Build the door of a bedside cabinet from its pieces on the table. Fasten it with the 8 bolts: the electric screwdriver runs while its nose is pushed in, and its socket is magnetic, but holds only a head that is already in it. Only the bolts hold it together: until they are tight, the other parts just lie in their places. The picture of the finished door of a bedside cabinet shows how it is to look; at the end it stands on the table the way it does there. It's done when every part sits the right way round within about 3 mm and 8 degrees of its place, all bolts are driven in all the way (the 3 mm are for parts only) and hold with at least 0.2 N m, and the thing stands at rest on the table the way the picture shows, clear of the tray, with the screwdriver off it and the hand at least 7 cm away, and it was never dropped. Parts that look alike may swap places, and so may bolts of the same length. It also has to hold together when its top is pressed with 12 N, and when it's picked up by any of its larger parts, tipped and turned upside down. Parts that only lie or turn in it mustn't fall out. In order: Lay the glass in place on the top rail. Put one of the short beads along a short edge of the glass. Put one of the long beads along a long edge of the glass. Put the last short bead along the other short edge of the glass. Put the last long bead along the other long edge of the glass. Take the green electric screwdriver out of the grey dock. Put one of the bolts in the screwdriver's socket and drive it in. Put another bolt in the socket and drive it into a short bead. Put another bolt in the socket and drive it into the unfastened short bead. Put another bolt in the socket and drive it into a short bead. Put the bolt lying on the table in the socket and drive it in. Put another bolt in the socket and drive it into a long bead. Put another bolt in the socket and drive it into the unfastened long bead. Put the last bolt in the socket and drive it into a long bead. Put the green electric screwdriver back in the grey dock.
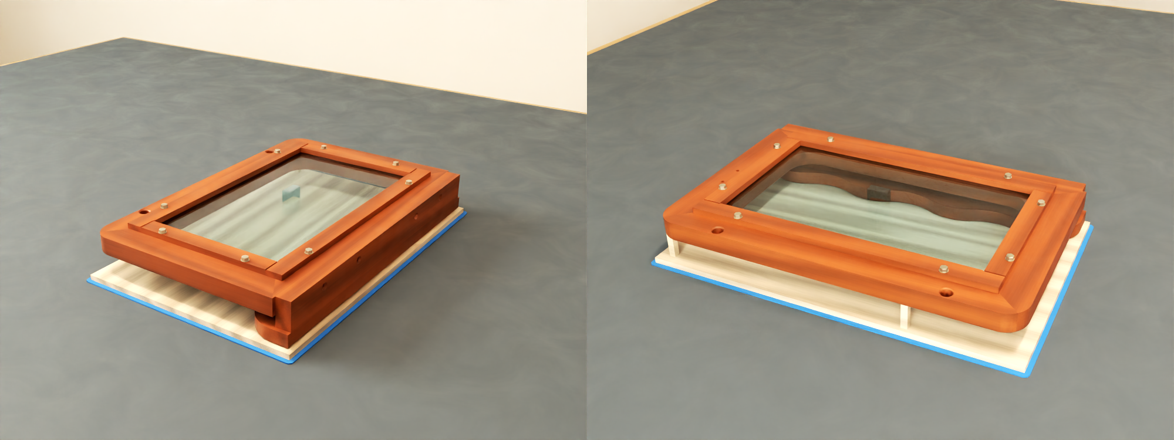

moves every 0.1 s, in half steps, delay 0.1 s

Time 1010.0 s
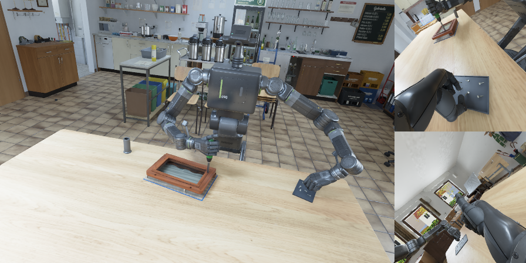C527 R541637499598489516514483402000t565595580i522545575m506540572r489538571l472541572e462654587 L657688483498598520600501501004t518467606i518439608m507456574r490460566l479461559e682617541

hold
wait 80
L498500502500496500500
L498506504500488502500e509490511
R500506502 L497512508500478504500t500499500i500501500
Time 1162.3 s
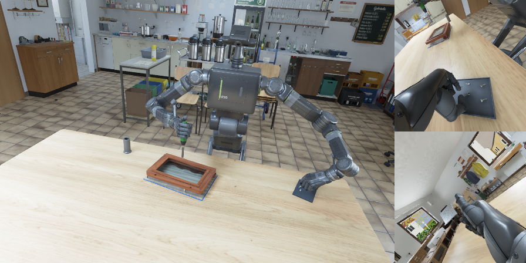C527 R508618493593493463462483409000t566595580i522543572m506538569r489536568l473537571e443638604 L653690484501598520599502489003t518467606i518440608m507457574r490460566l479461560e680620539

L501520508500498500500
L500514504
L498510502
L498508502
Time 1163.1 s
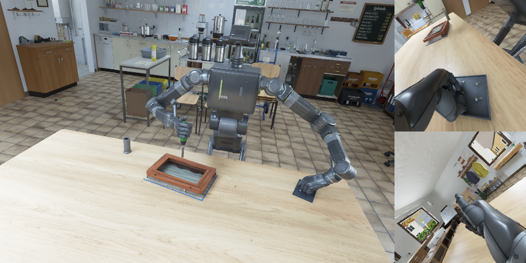C527 R508618493593493463462483409000t566595580i522543572m506538569r489536568l473537571e443638604 L654694485500598520599502490003t518466606i518440608m507457574r490460566l479461560e679621540

Lt500500501
Li500501500
Lt500497500i500503499m500500499r500500499l500500499
Lt501495498i501505497m500500497r500500497l501500497
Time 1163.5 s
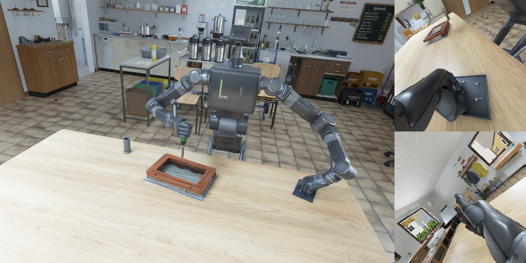C527 R508618493593493463462483409000t566595580i522543572m506538569r489536568l473537571e443638604 L654694485500598520599502490001t518465605i518442607m507457573r490460566l479461559e679621540

Lt501494498i501505498
Lm500500497r500500497l501499497
Li500502500m500500497r500500497l501500497
L498496500t500498500i500502500m500500497
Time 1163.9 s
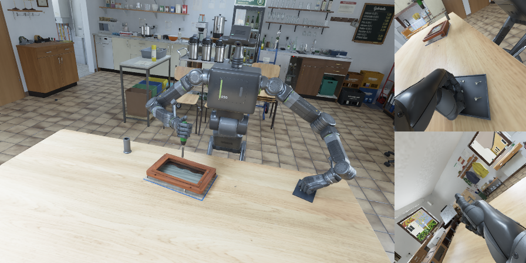C527 R508618493593493463462483409000t566595580i522543572m506538569r489536568l473537571e443638604 L653695485500598520599502490000t519460603i519446605m507457570r491460562l479460556e679622540

Li500502500m500500497r500500497l500500498
L500496500t500497500i501503500m500500497r500500497l500500498
L500502500m500500497l500500498
Lt500496499i501504499m500500497r499499498l500499498
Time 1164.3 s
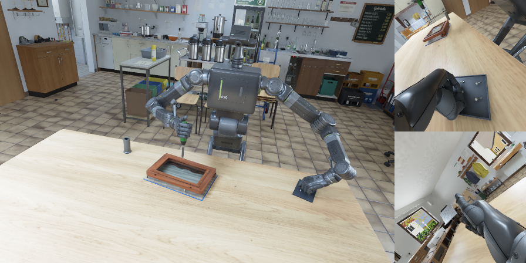C527 R508618493593493463462483409000t566595580i522543572m506538569r489536568l473537571e443638604 L654695485500598520599502490000t519460604i520446606m507457566r491460559l479461553e679622540

Lm500499498r499499498
Lm500499498
Lt500495498i500504498m500499499r500499499l500499499
Lm500499499
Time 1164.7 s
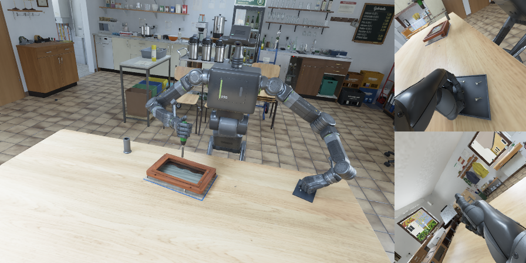C527 R508618493593493463462483409000t566595580i522543572m506538569r489536568l473537571e443638604 L653695485500598520599502490000t519460605i520447606m507456563r490459557l479459552e679622539

Lr500498499
L500498502l500499499
L500492502
L500482502r500499499
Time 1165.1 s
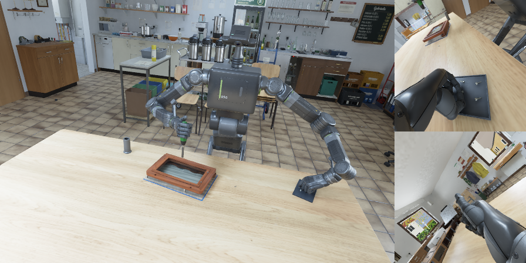C527 R508618493593493463462483409000t566595580i522543572m506538569r489536568l473537571e443638604 L654694485500598520599502490000t518459605i519446607m507455563r490458556l478458551e679621540

L498472500
L498466500e512476501
L498466500
L498474500
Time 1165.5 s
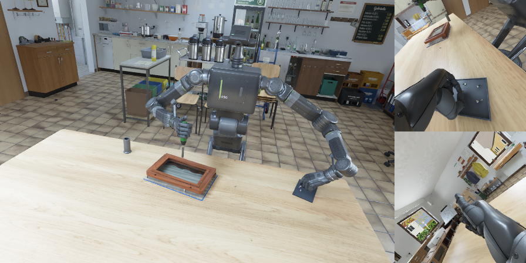C527 R508618493593493463462483409000t566595580i522543572m506538569r489536568l473537571e443638604 L654689485501598520599501490000t518459605i519446607m507455563r490457556l478458550e681617540

L498486502
hold
hold
hold
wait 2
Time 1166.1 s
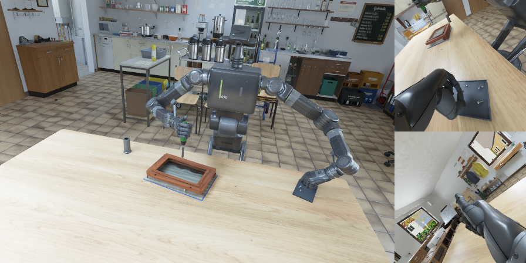C527 R508618493593493463462483409000t566595580i522543572m506538569r489536568l473537571e443638604 L653687485500598520599502490000t518459605i519446607m507455563r490457556l478458550e682617541

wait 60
L496498500
R498490500 L484496499504496498500
R500482500 L464494498510492499500
R512478505496494502500 L440492498520486497500
R527484510492490503500 L420490497526482498500
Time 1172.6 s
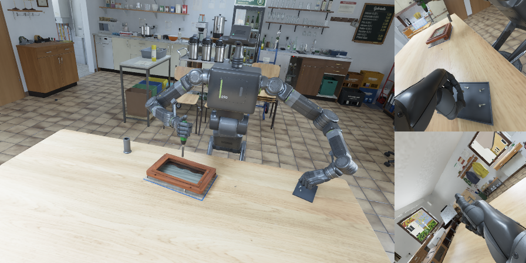C527 R509616493593493463462483409000t566595580i522543572m506538569r489536568l473537571e441636603 L649687485500597524600501493000t518459605i519446607m507455563r490457556l478458550e680618539

R547494513486484503500 L406488498532478498500
R563504516482480501500 L398488497534476500500
R575512519480476499500e581578486 L396488497534476502500
R579512521478476498500 L398488495534476504500
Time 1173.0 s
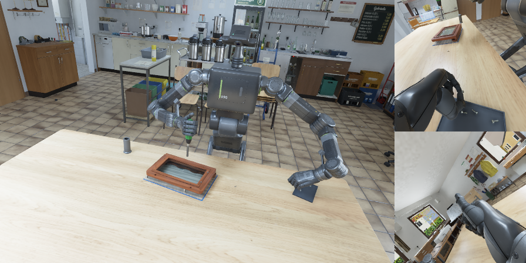C527 R521616497597490476474472408000t566595580i522543572m506538569r489536568l473537571e452648600 L629684486495588546600500510000t518459605i519446607m507455563r490457556l478458550e673624533

R579512521478476496500e585562482 L402488495534476504500
R581514520478476494500 L400488495534476506500
R579514519481476491500 L398488499532476506500
R579514521481476489500e584538480 L396488501532476508500
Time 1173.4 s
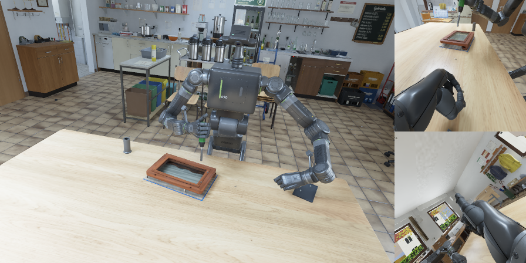C527 R535618501598484492486461409000t566595580i522543572m506538569r489536568l473537570e470659597 L612682485485577562597500523000t518459605i519446607m507455563r490457556l478458550e665630528

R577514523483476489500 L396490501533474510500
R577516521483476487500 L396490499533474512500e461526487
R571516519485478487500 L400488499531474512500
R567516517487478487500 L400486499531476514500
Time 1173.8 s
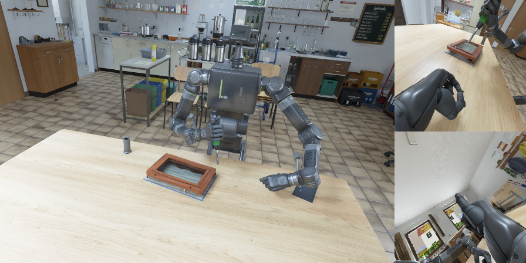C527 R551622506596474511497451413000t565595579i522543572m506538569r489536568l473537570e486665593 L589679486468559574591499541000t518459605i519446607m507455563r490457556l478458550e657636526

R553516510491484489500 L402488499529476516500
R540516505495488492500 L402490499529476516500
R526516502496492496500 L410490502525476516500
R516514499 L423490505521480513500
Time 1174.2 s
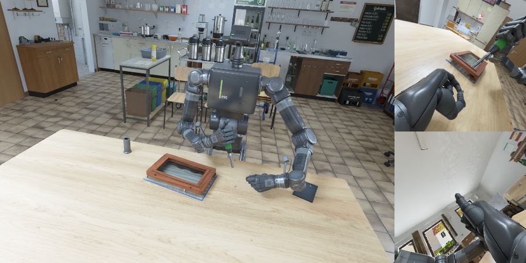C527 R560624507593469521501447415000t565595579i522543572m506538569r489536568l473537570e495666590 L572677485453542577585499553000t518459605i519446607m507455563r490457556l478458550e649642526

R508512497498498500500 L441494506517484511500
R506508496 L456496503513490509500
R502506496 L474498500
R502504498 L488498501502496502500
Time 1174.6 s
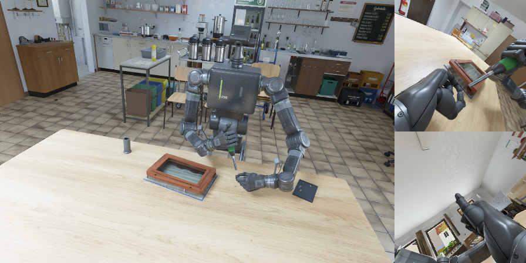C527 R562627506592468522502447416000t565595579i522543572m506538569r489536568l473537570e497666589 L561676486443530577580498560000t518459605i519446607m507455563r490457556l478458550e645646528

hold
L500498502
L500496500
hold
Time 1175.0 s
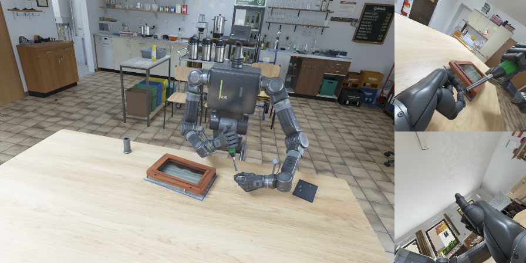C527 R562628506592469522502446416000t565595579i522543572m506538569r489536568l473537570e497666589 L560675486442529576579499561000t518459605i519446607m507455563r490457556l478458550e645646528

hold
hold
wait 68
L498496502502506498500
L496492504504514494500
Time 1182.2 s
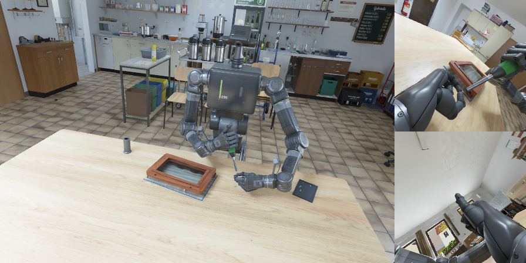C527 R562628506592469522502446416000t565595579i522543572m506538569r489536568l473537570e497666589 L560675486443529577580498560000t518459605i519446607m507455563r490457556l478458550e645646528

L496490506505518492500
L496490506505518492500
L496492504504512494500
L496492504
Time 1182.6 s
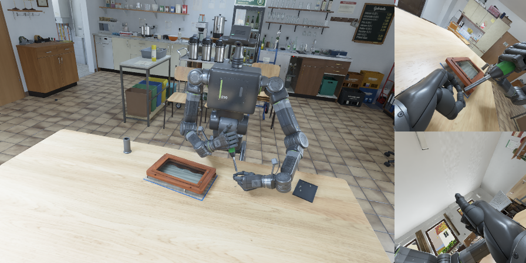C527 R562628506592469522502447416000t565595579i522543572m506538569r489536568l473537570e497666589 L560674487453529583586492551000t518459605i519446607m507455563r490457556l478458550e641644523

hold
L498494504
L498494502500504498500
L498496502502506498500
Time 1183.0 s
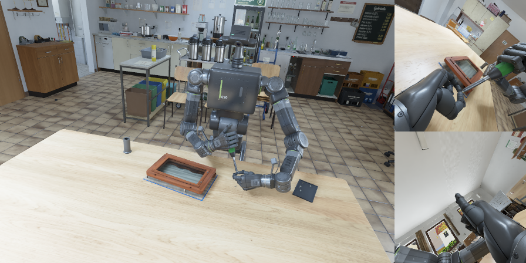C527 R562628506592469522502446416000t565595579i522543572m506538569r489536568l473537570e497666589 L560673487454529584586492550000t518459605i519446607m507455563r490457556l478458550e641643523

L496498502502508496500
L496498502502508496500
L496496500502510496500
Rr500502495 L498498500504510496500
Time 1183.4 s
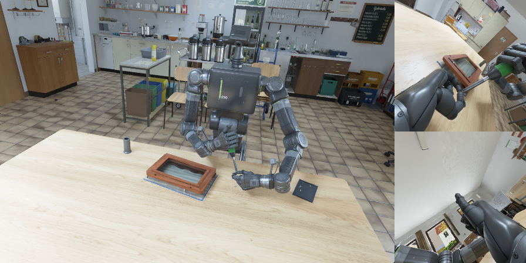C527 R562628506592469522502446416000t565595579i522543572m506538569r489536568l473537570e497666589 L560673487460528587589489544000t518459605i519446607m507455563r490457556l478458550e639642520

L498498500504510496500
L500498500502510496500
L500498500502510496500
L500498502502510496500
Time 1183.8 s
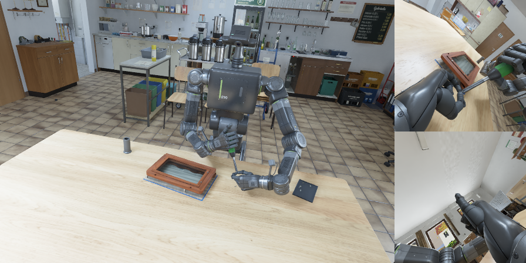C527 R562628506592468522502446416000t565595579i522543572m506538569r489536568l473537570e497666589 L560673487466527590591486539000t518459605i519446607m507455563r490457556l478458550e635641518

L500498504502508496500
L498498504502508496500
Rm499502495 L498498504502506496500
L498496502502504498500
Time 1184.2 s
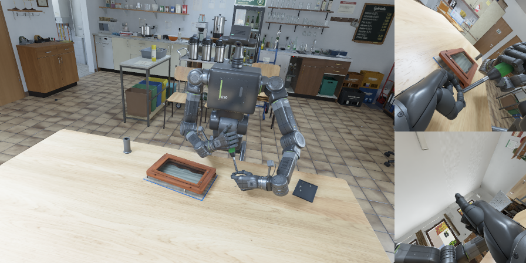C527 R562628506592468522502447415000t565595579i522543572m505538569r489536568l473537570e497666589 L560673488471526592593483534000t518459605i519446607m507455563r490457556l478458550e633640516

L498496502
hold
L498498502
L500502500
R498498502 L500504500
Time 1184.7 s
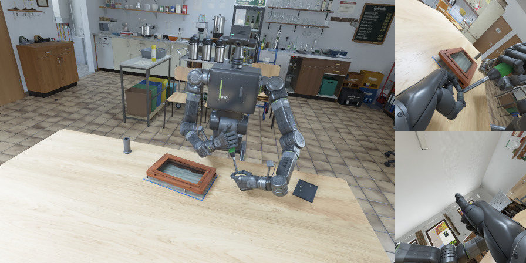C527 R562628506592469522502447415000t565595579i522543572m505538569r489536568l473537570e497666589 L560673487472526592593483533000t518459605i519446607m507455563r490457556l478458550e632639515

L502506498
hold
hold
hold
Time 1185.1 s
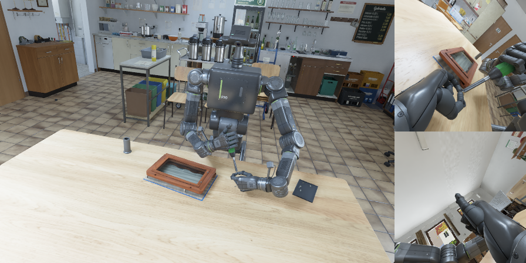C527 R562628506592468522502447416000t565595579i522543572m505538569r489536568l473537570e497666589 L561674487472526592593483533000t519459605i519446607m507455563r490457556l478458550e631639515

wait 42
Li501504498
hold
hold
hold
hold
hold
hold
hold
hold
hold
hold
hold
hold
hold
hold
hold
hold
hold
hold
hold
hold
hold
hold
hold
hold
hold
hold
hold
hold
hold
hold
hold
hold
hold
hold
hold
hold
hold
hold
Lt501495497
hold
hold
hold
hold
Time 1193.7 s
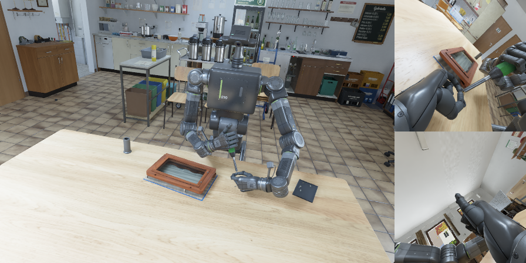C527 R562628506592468522502447416000t565595579i522543572m505538568r489536568l473537570e497666589 L561674487472526592593483533000t519459605i519446607m507455563r490457556l478458550e631639515

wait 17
L498500502i500503499
Lt500498499i500501500
Lt500501500i500499500
L500498502
Lt500502500i500498500
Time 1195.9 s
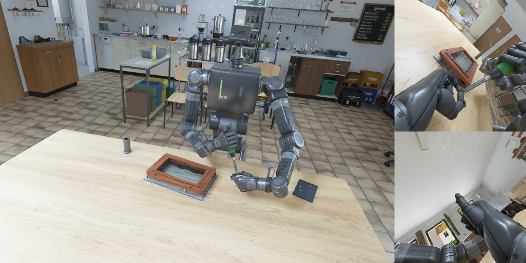C527 R562628506592468522502447415000t565595579i522543572m505538568r489536568l473537570e497666589 L560674487472526592593483533000t519460605i519446607m507455563r490457556l478458550e631639515

Lt500503500i500497500m500500501
Lt499506500i499494500m500501505r500501502l500501501
Lt499505501i499495501m500502507r500502506l501502505
Lt499504501m500502508r500502505l501503505
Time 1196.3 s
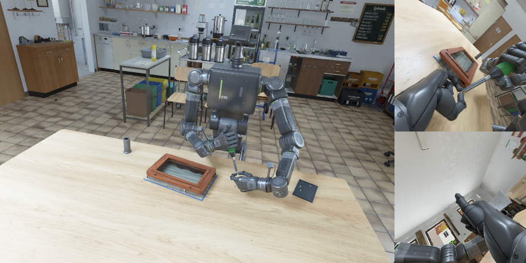C527 R562628506592469522502447416000t565595579i522543572m505538568r489536568l473537570e497666589 L561674487472526592593483533002t518465605i519441607m507456567r490458558l478459552e631639515

Lm499500506r500503505l501502506
Lm499499504r500501505l500501504
Ll500500503
Lr500499503
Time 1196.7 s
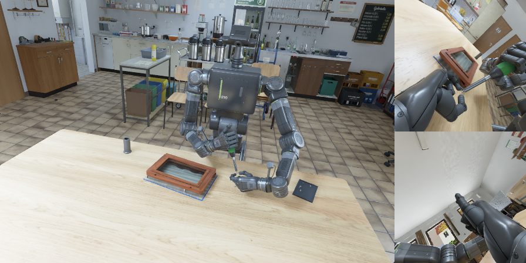C527 R562628506592469522502447416000t565595579i522543572m505538568r489536568l473537570e497666589 L561674487472526592593483533004t518467606i518439608m506457573r490461564l479461558e631639515

R493486508 L500496494m500500501l500500501
R483474511498502502500 L505494486l500500501
R457472515502508506500 L505492482
R429480515505514510500e435492538 L505492484
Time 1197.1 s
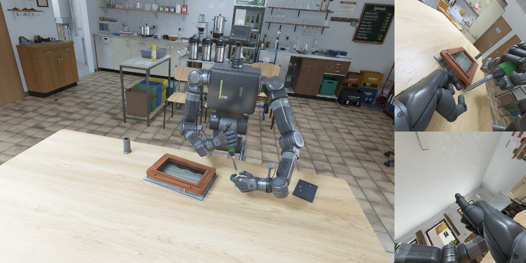C527 R559625507593470520501447415000t565595579i522543572m505538568r489536568l473537570e494666591 L562673485472526592593483533004t518467606i518439608m506457574r490460566l479461559e630638514

R405488517509518515500
R389492516511522517500 L498496498
R383496516515524515500e409472568
R383496516517524513500
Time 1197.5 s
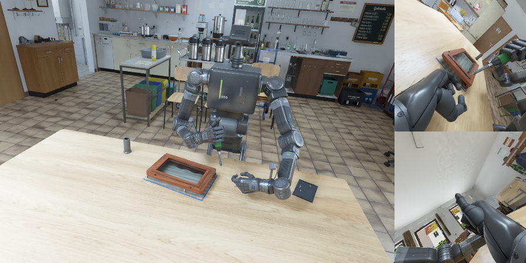C527 R542624509597477507495452412000t565595579i522543572m505538568r489536568l473537570e477663602 L562673483472526592593483533004t518467606i518439608m506457574r490460566l479461559e629637513

R382498518517524513500m500502495
R382498520517524511500
R382498520519524509500
R382498520522524507500e439444572
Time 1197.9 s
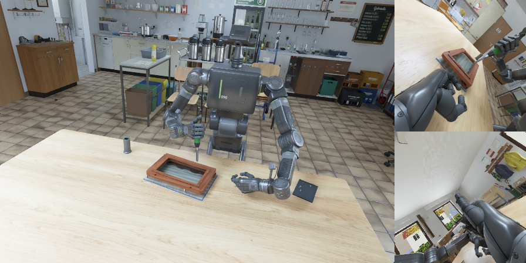C527 R519624512598485489484462409000t565595579i522543572m505538568r489536568l473537570e464655616 L562673483472526592593483533004t518467606i518439608m506457574r490460566l479461559e629637513

R380498520522524506500
R380502520520524501500e470454564
R391506517518520499500e488468553
R407510512516518499500
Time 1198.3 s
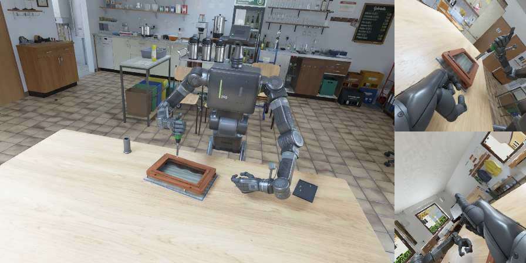C527 R496625515595491472470475408000t565595579i522543572m505538568r489536568l473537570e457645629 L561673484472526592593483533004t518467606i518439608m506457574r490460566l479461559e629637513

R433518507512512501500
R458526505508510501500
R482526505
R494522502502502500500
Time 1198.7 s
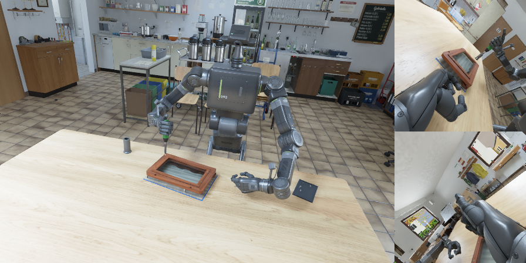C527 R484629516593493463463482409000t565595579i522543572m505538568r489536568l473537570e458644633 L561673484472526592593483533004t518467606i518439608m506457574r490460566l479461559e629637513

R500516500
R502510498
hold
R502500500
